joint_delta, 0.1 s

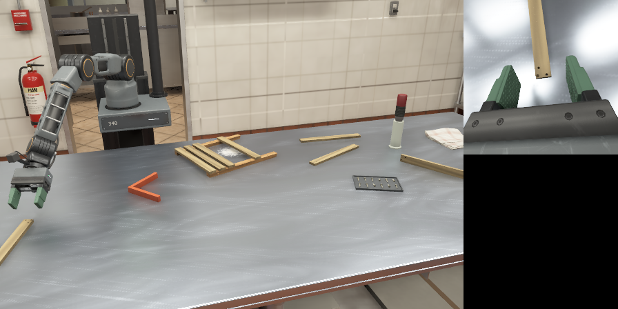R joints 26 72 60 130 15 42, 735 -289 59, 81 -19 -55, -23 -97 0, 63. Torso joints 496. Base. Camera 1878 52 638, -89 22 -40, 25 97 -2

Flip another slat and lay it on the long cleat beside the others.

R500500500500500500496 B500500500
